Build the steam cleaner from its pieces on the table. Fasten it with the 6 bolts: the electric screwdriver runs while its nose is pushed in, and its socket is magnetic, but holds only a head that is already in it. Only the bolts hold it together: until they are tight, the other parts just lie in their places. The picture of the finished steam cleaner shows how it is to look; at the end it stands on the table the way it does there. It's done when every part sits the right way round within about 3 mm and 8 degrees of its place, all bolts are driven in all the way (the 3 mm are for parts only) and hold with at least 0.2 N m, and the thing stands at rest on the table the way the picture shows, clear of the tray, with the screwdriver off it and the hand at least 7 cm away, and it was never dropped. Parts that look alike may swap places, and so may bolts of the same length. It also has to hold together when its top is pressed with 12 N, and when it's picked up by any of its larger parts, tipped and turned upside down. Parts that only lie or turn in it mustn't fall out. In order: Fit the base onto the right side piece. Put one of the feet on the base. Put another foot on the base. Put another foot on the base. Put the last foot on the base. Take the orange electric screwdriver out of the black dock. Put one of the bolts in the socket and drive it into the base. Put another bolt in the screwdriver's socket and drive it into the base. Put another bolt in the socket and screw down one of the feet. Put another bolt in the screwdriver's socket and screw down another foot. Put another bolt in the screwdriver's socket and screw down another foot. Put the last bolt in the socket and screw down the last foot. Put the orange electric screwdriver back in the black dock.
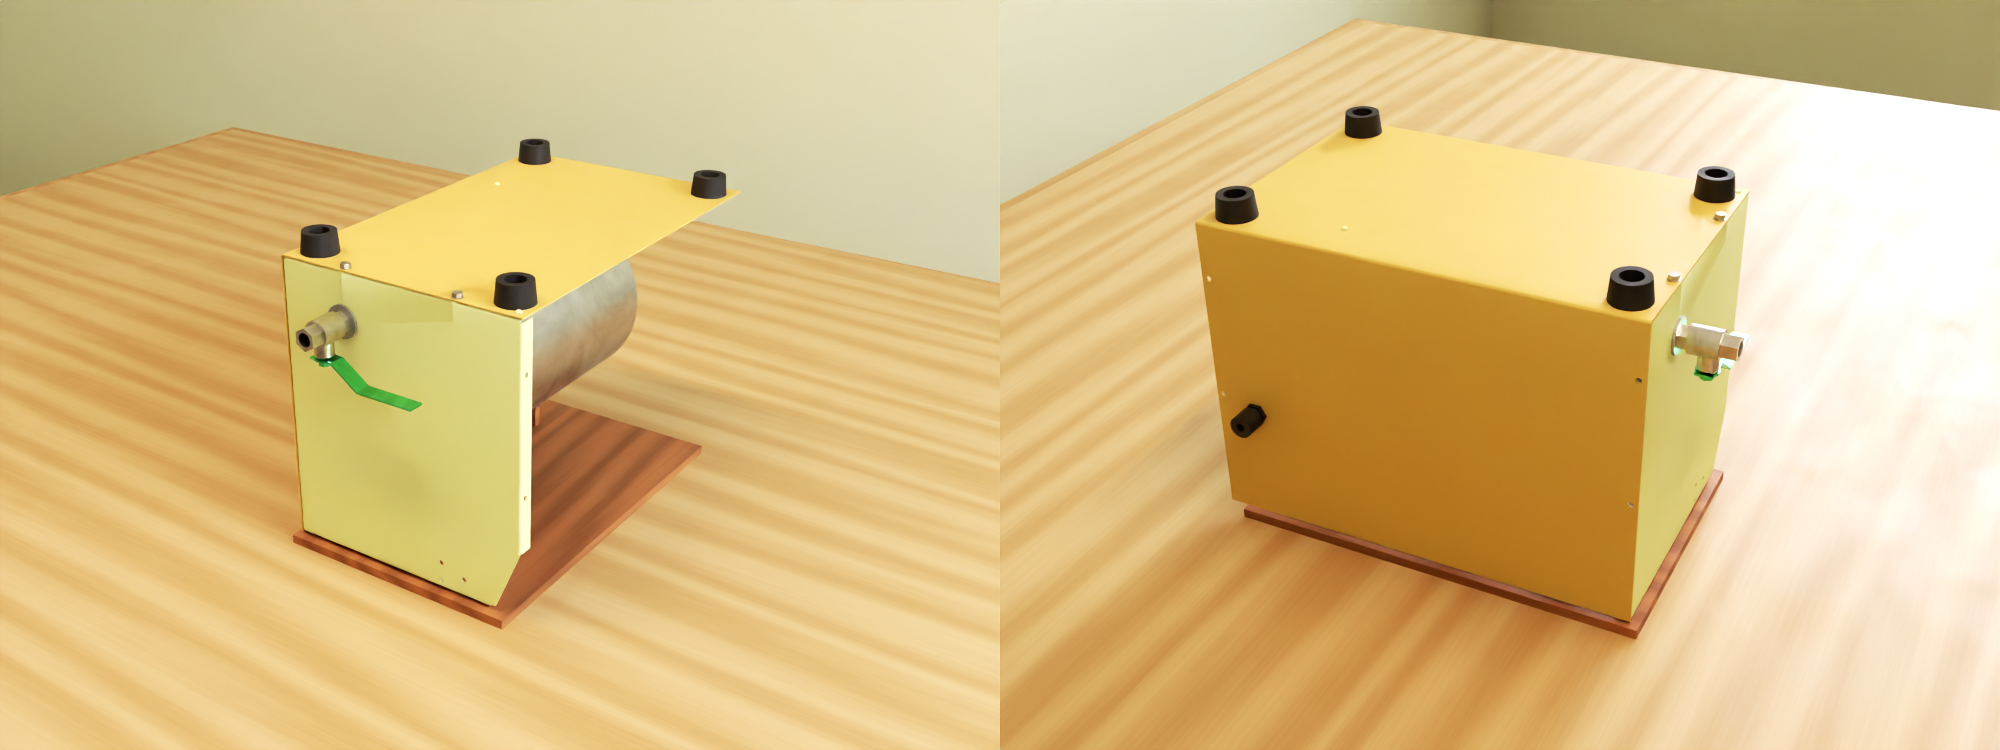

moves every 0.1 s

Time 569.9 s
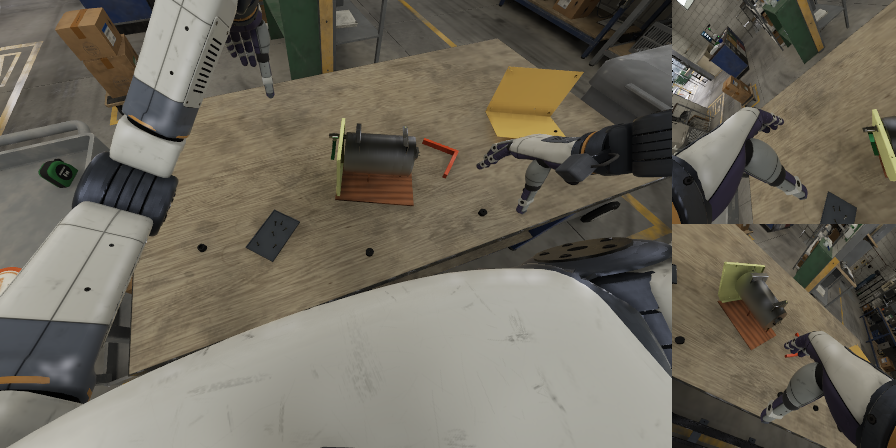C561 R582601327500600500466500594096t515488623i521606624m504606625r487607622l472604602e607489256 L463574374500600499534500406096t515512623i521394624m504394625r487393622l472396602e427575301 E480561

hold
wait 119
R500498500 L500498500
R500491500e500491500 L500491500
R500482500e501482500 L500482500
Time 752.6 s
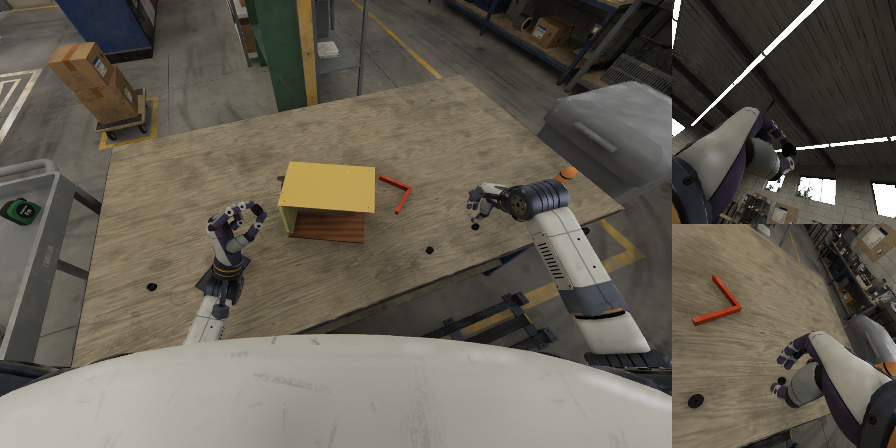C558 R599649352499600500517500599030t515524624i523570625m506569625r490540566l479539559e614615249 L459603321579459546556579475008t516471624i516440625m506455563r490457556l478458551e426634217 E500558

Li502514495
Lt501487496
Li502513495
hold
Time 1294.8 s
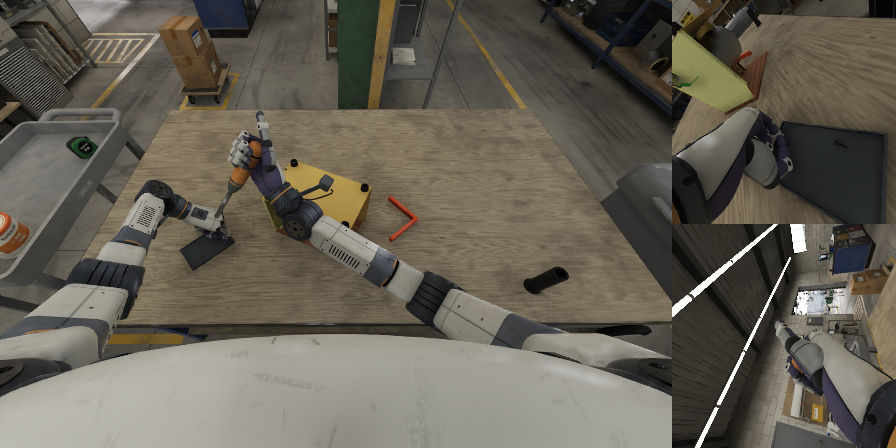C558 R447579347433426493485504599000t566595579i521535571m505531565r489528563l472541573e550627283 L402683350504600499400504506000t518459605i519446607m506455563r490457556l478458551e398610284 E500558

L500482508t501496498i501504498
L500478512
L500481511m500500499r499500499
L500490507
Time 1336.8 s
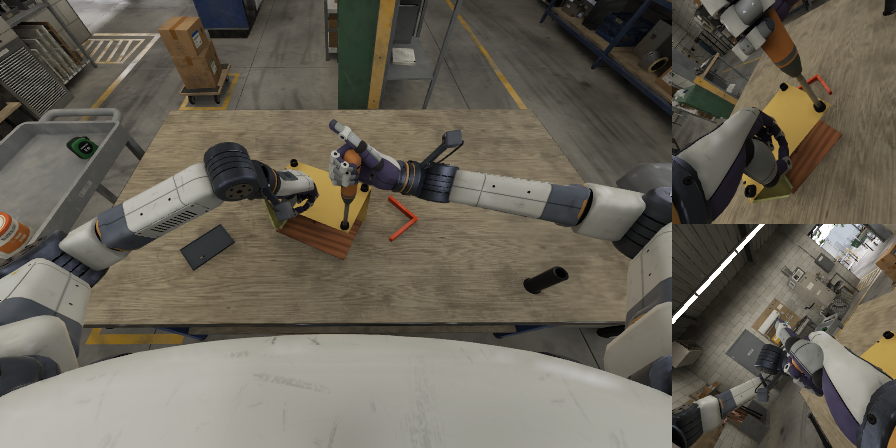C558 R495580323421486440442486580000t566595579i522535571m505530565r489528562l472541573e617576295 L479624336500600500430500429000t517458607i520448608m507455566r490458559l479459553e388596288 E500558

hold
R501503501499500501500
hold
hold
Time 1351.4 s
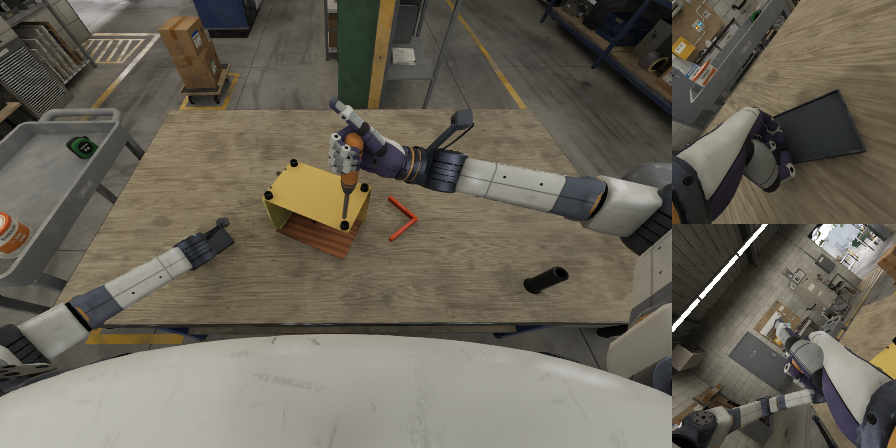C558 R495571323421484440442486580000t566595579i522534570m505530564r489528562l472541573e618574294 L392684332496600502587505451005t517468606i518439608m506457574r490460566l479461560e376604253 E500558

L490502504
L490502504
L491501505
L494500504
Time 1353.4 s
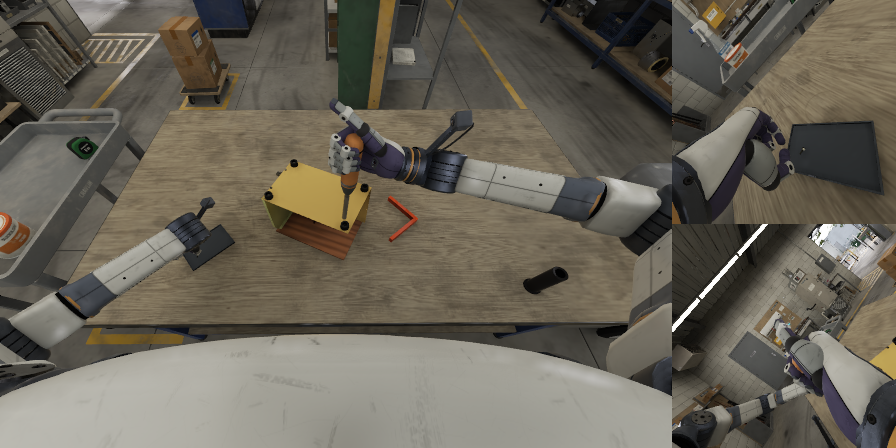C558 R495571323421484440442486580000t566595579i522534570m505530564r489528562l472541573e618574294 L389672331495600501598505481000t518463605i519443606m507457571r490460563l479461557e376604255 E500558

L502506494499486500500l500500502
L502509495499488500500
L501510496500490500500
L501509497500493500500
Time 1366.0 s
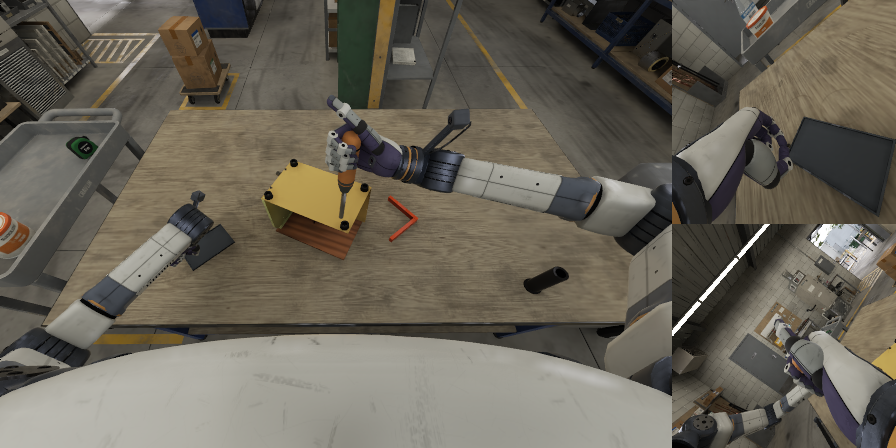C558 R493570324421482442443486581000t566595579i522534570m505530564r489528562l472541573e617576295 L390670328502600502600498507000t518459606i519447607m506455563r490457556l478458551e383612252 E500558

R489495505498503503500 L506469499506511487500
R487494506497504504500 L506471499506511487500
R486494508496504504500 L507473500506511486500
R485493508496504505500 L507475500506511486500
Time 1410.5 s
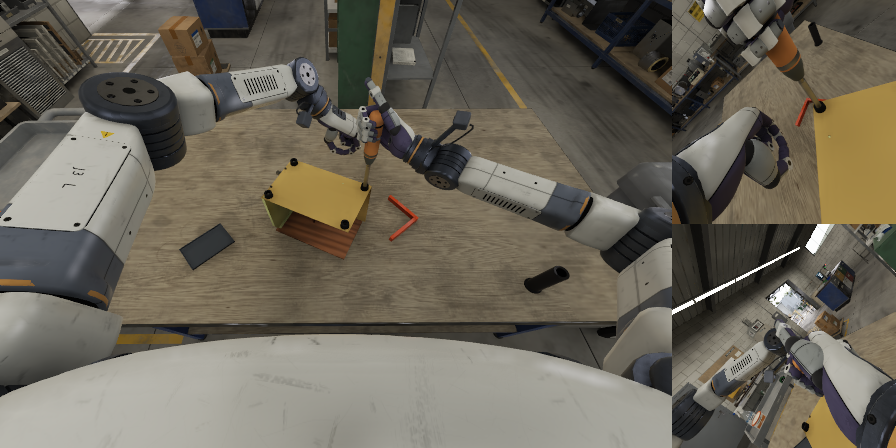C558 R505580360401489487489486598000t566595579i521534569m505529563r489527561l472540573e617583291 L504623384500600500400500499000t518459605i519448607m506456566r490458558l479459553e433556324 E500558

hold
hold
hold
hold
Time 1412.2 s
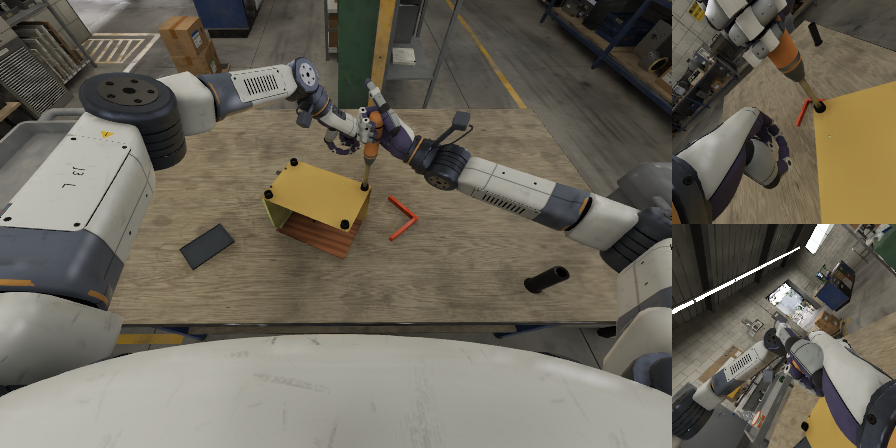C558 R505581360401490487489486598000t566595579i521533569m505529563r489527561l472540572e617584291 L504623384500600500400500499000t518459605i519448607m506456566r490458558l479459553e433556324 E500558

Re498510497
hold
hold
hold
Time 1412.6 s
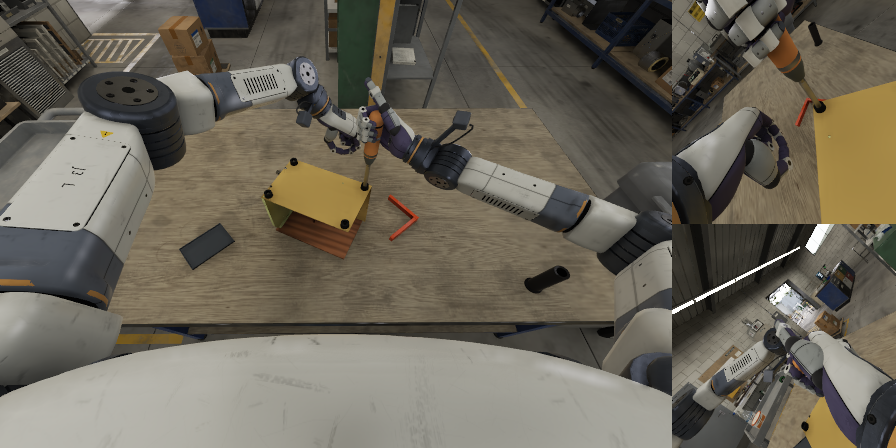C558 R505580360401490487489486598000t566595579i521533569m505529563r489527561l472540572e617585290 L504623384500600500400500499000t518459605i519448607m506456566r490458558l479459553e433556324 E500558

hold
hold
hold
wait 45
R501504501
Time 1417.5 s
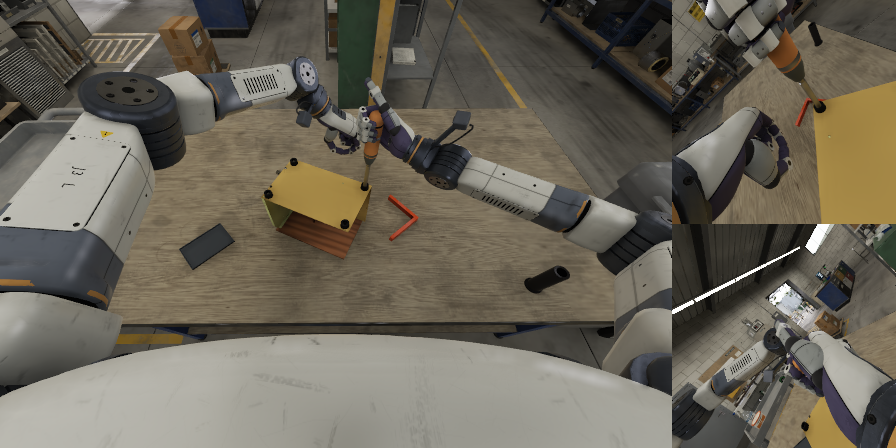C558 R505580360401489487489486598000t566595579i521533569m505529563r489527561l472540572e617585290 L504623384500600500400500499000t518459605i519448607m506456566r490458558l479459553e433556324 E500558

R501495501
R501483501
R501469501
R500457500
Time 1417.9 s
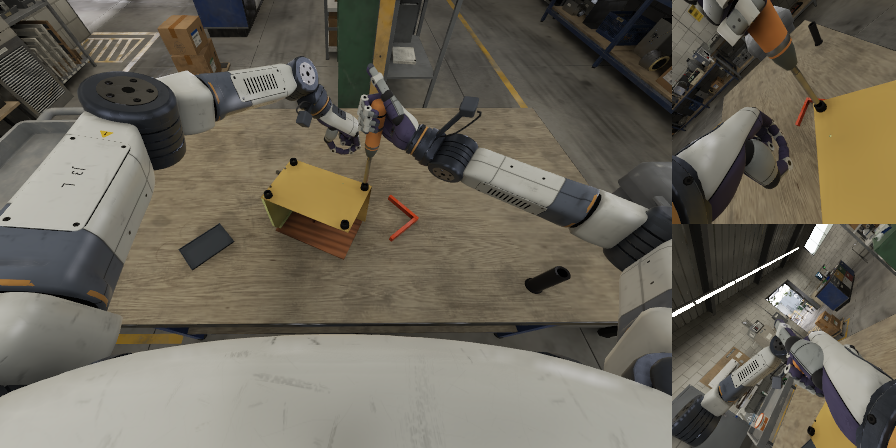C558 R505572360401488488489487599000t566595579i521533569m505529563r489527560l472540572e618583290 L504623384500600500400500499000t518459605i519448607m506456566r490458558l479459553e433556323 E500558

R499459498
R499465498500500500500
R500479499
R500490500
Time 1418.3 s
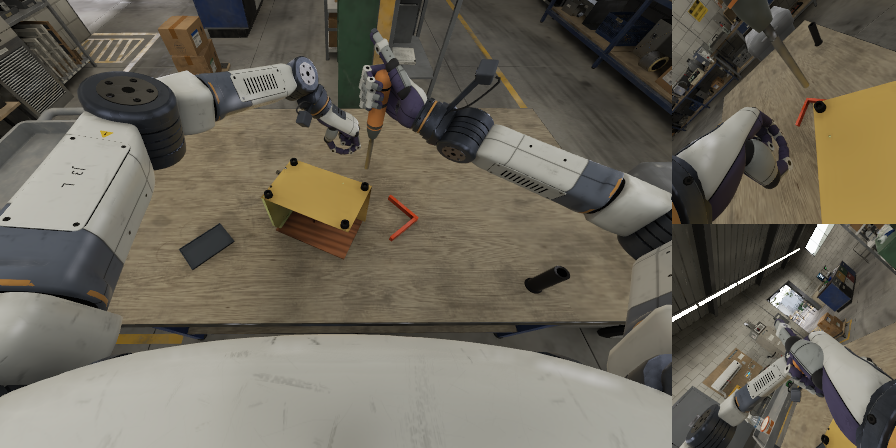C558 R505561360402488488489487599000t566595579i521533569m505529563r489527560l472540572e619577292 L504623384500600500400500499000t518459605i519448607m506456566r490458558l479459553e433556324 E500558

hold
hold
hold
hold
B500498500
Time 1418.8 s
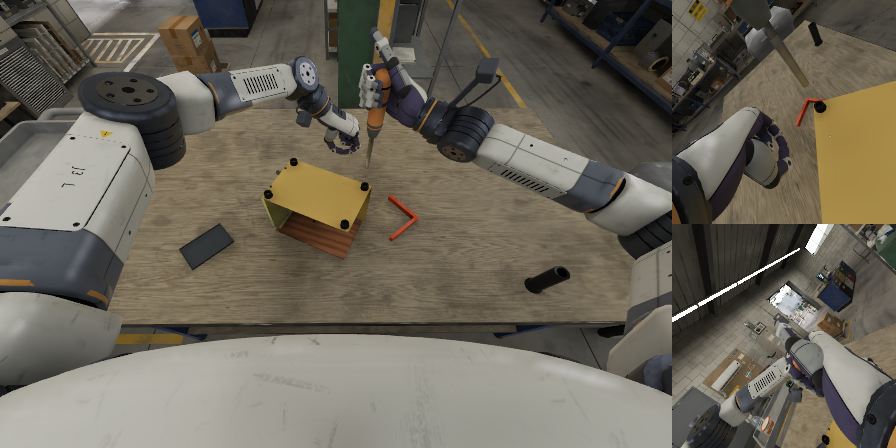C558 R505561360402488488489487599000t566595579i521533569m505529563r489527560l472540572e619577292 L504623384500600500400500499000t518459605i519448607m506456566r490458558l479459553e433556324 E500558

R500500500 B500488500
B500473500
B501457500
B501447499
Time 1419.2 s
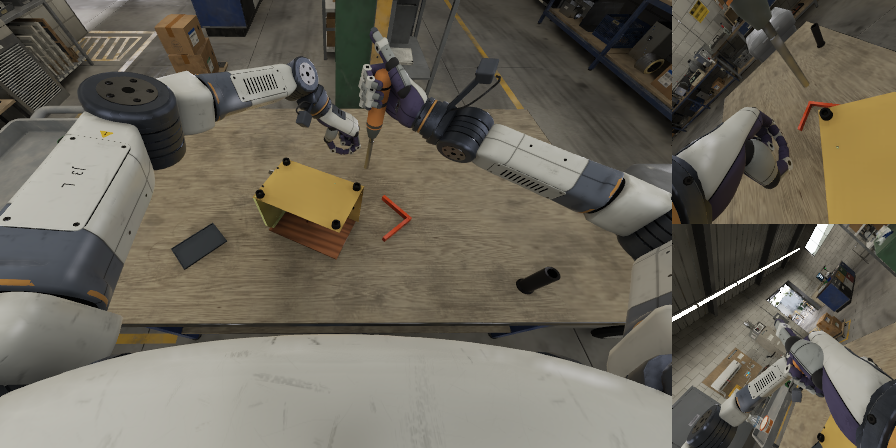C558 R505561360401488488489487599000t566595579i521533569m505529563r489527560l472540572e621577292 L505623384500600500400500499000t518459605i519448607m506456566r490458558l479459553e435556324 E500558

B500441499
B500442500
B500449500
B500459500
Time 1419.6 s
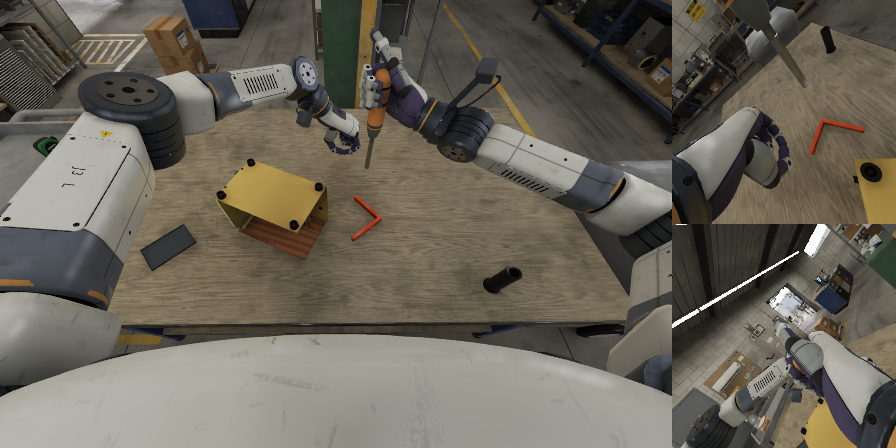C558 R505561360402487488489487599000t566595579i521533569m505529563r489527560l472540572e618577292 L504623384499600500400499499000t518459605i519448607m506456566r490458558l479459553e432556324 E500558

B500474500
B500490500
hold
hold
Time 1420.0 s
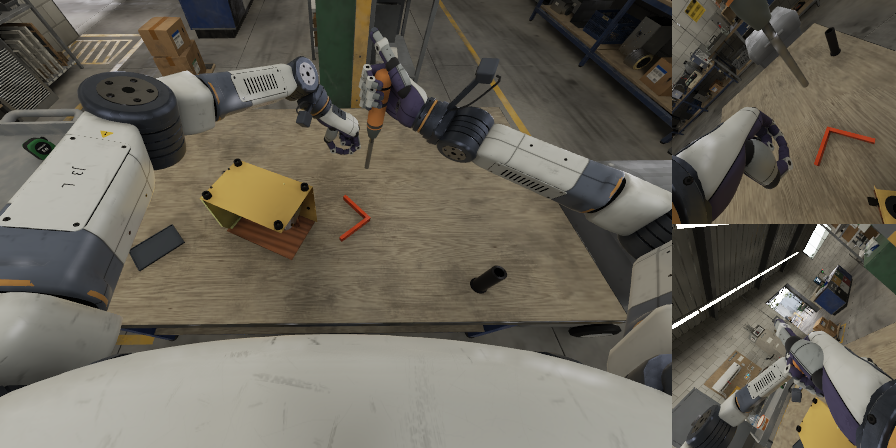C558 R505561360402487488489487599000t566595579i521533569m505529563r489527560l472540572e618577292 L504623384499600500400499499000t518459605i519448607m506456566r490458558l479459553e432556324 E500558

hold
hold
hold
hold
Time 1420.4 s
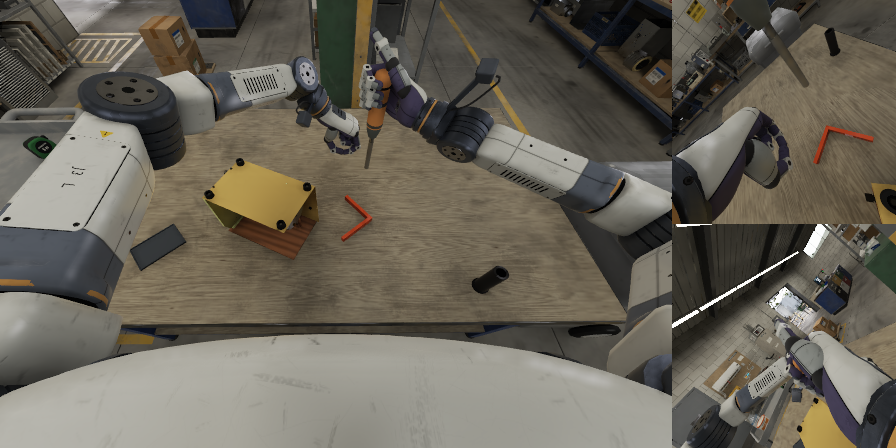C558 R505561360402488488489487599000t566595579i521533569m505529563r489527560l472540572e619577292 L504623384500600500400500499000t518459605i519448607m506456566r490458558l479459553e433556324 E500558

hold
hold
hold
hold
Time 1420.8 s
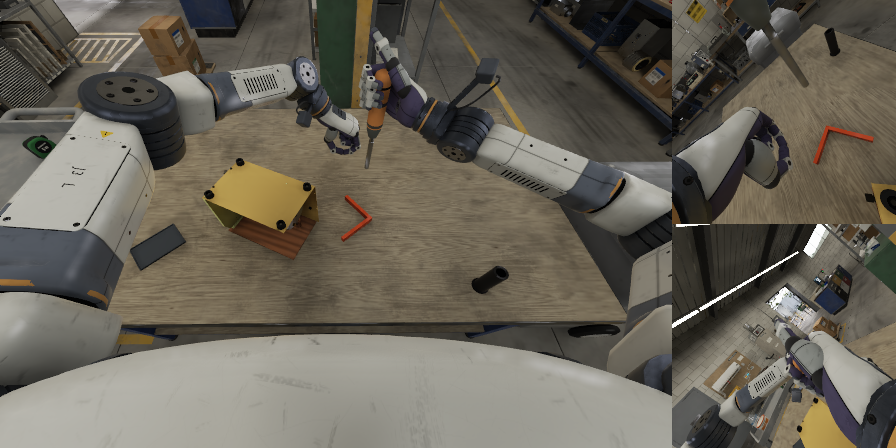C558 R505561360402488488489487599000t566595579i521533569m505529563r489527560l472540572e619577292 L504623384500600500400500499000t518459605i519448607m506456566r490458558l479459553e434556324 E500558

hold
hold
hold
hold
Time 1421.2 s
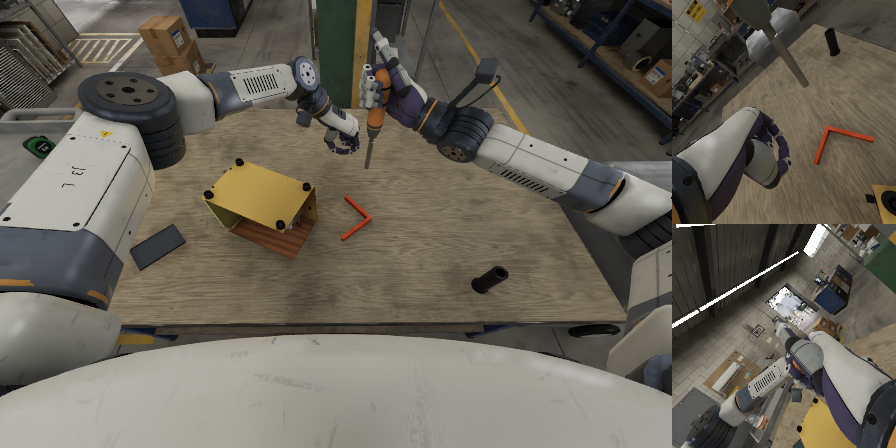C558 R505561360402488488489487599000t566595579i521533569m505529563r489527560l472540572e619577292 L504623384500600500400500499000t518459605i519448607m506456566r490458558l479459553e433556324 E500558

hold
hold
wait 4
R501499499 L499500499
R507501496500502499500 L490498497500498500500
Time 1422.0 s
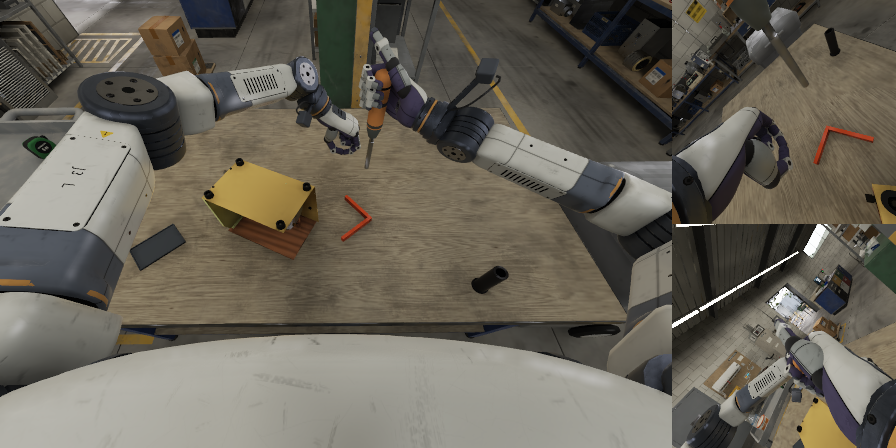C558 R505561360402488488489487599000t566595579i521533569m505529563r489527560l472540572e619577292 L504623384500600500400500499000t518459605i519448607m506456566r490458558l479459553e433556324 E500558

R514503493500505499500 L479495494500497500500
R522506488500507499500 L465491491500495500500
R528507485501509500500 L458488488500493500500e453483488
R534509482501511500500 L452485487500492500500
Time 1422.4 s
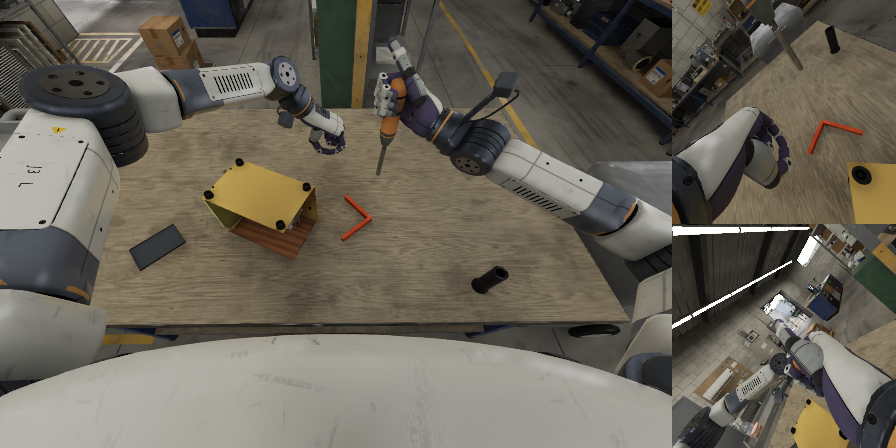C558 R513563356401488496498487599000t566595579i521533569m505529563r489527560l472540572e623585282 L492621381499600500400499493000t518459605i519448607m506456566r490458558l479459553e419552320 E500558

R537511480500512499500 L451484487500492500500e453480481
R537512480500511499500 L450483487500493500500
R535510481500511500500 L450480487499493500500
R534509482501512500500 L449479488499493500500e459484474
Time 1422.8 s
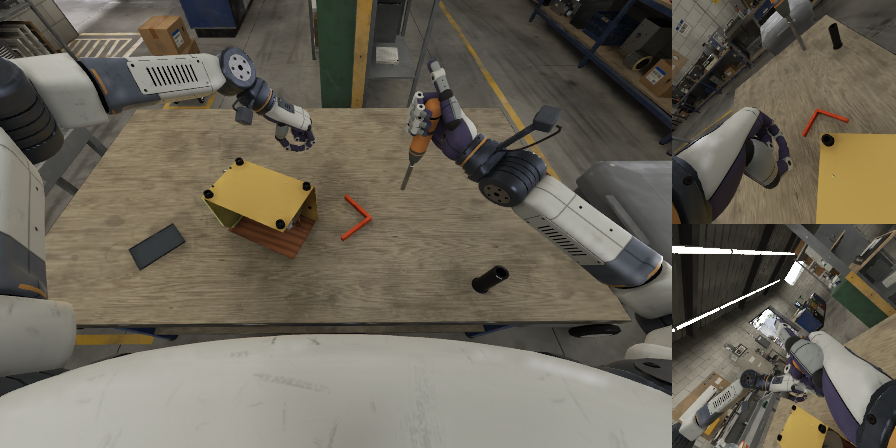C558 R528567350401489512514487598000t566595579i521533569m505529563r489527560l472540572e626596262 L473613375500600501402500482000t518459605i519448607m506456566r490458558l479459553e400544312 E500558

R534511481500512500500 L448481487499492500500
R535510481501512500500 L450483487500492500500
R537511482500512500500 L450485487500492500500e467492469
R537511484500512500500 L449486489499492501500
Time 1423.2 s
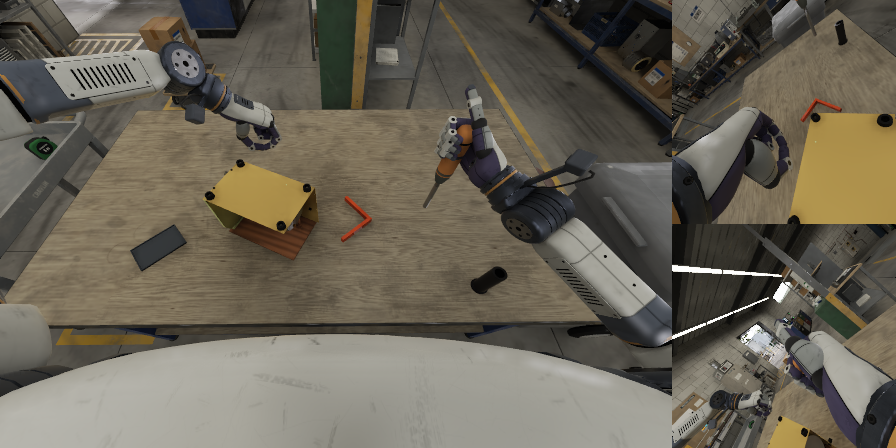C558 R541573344404489527528487595000t566595579i521533569m505529562r489527560l472540572e625604241 L455609371500600501404500473000t518459605i519448607m506456566r490458558l479459553e385541300 E500558

R536511484500512500500 L449488489499492501500
R535511483501512500500 L448492488499492500500e473500468
R535512482501512500500 L447497487500492500500
R536512482500512500500 L447502487500492500500
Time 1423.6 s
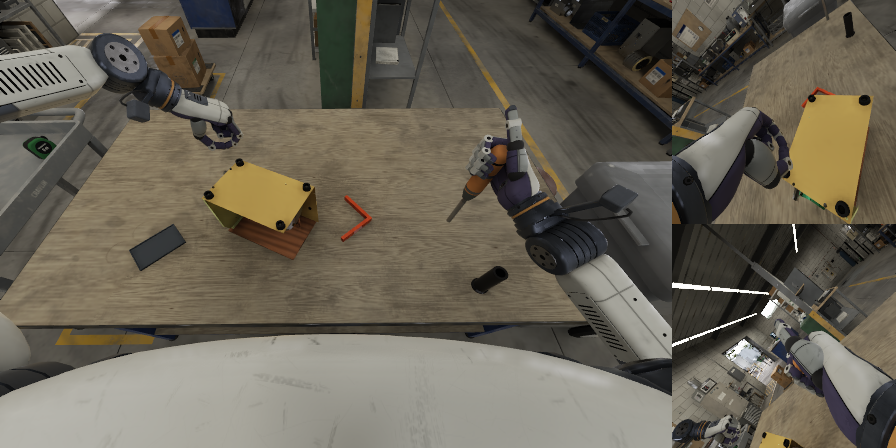C558 R557577337411489544545487588000t566595579i521533569m505529562r489527560l472540572e621605222 L432603366500600500408500461000t518459605i519448607m506456566r490458558l479459553e374540287 E500558

R535511482500512500500 L449507487500492500500
R536511482500512500500 L450514487499492501500e483508472
R536511481501513500500 L451520487499493501500
R537510481500512500500 L454524488500493500500
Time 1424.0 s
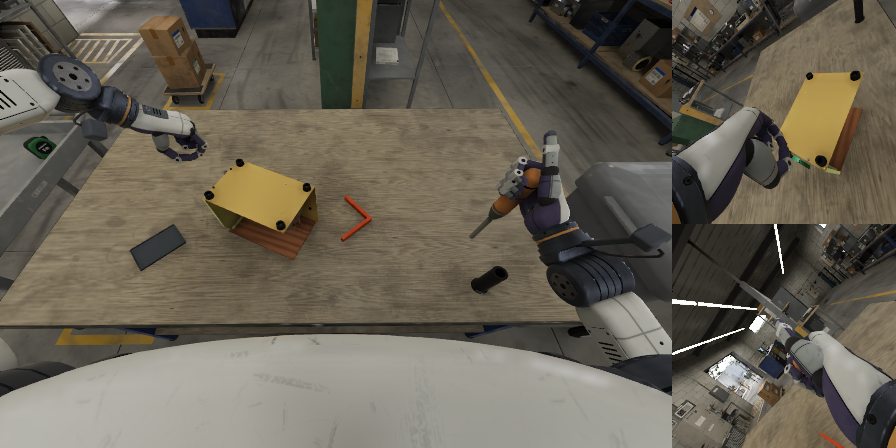C558 R572582330419489558559486579000t566595579i521533569m505529562r489527560l472540572e615604205 L412608360499600500413499451000t518459605i519448607m506456566r490458558l479459553e367544275 E500558

R537510482500512500500 L455529488500493500500
R537510483500512500500 L459533489500493500500
R537512483500513500500 L462537490500494501500
R534511484500512500500 L465540492500495501500
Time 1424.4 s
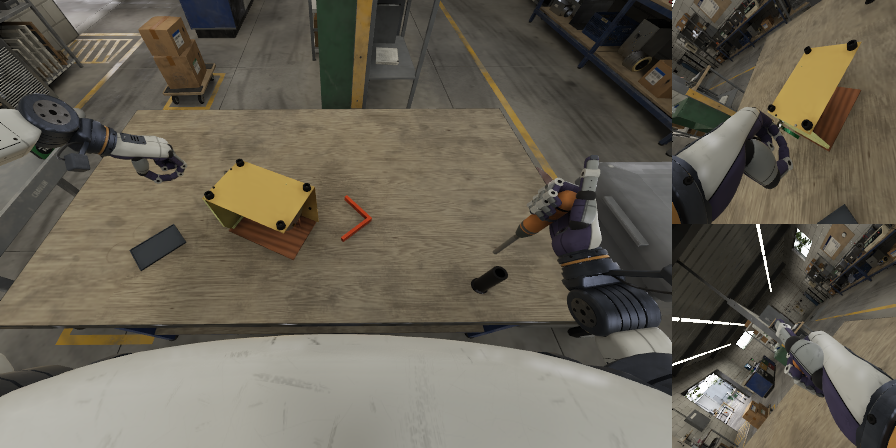C558 R587586324430489571572486568000t566595579i521533569m505529562r489527560l472540572e608602192 L395621356500600500418500443000t518459605i519448607m506456566r490458558l479459553e363550268 E500558

R531511485500511500500 L467542492500495500500
R523514489500508500500 L471541493500495500500
R515520493500505500500e487506492 L474539493500496500500
R506521498 L479534495500497501500
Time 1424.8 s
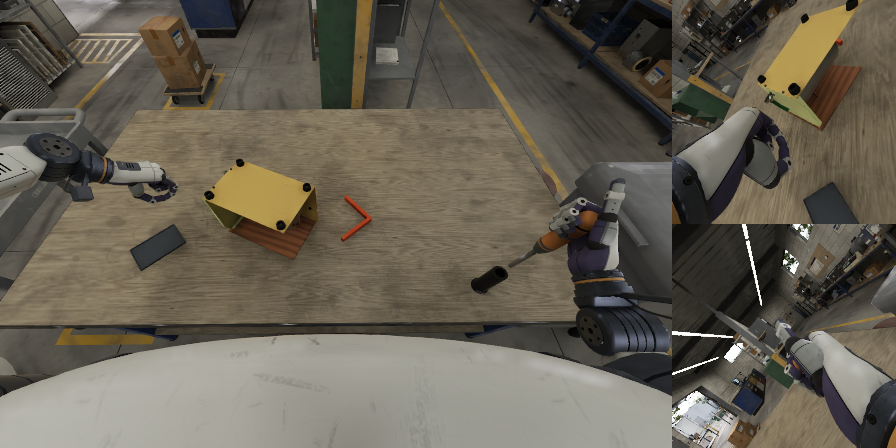C558 R597592319439489578579486560000t566595579i521533569m505529562r489527560l472540572e601603186 L383637353500600500422500438000t518459605i519448607m506456566r490458558l479459553e363556267 E500558

R502520500500501500500 L482529496500497500500
R499517501 L487522498
R499514501 L490517497500499500500
R499508500 L494509498
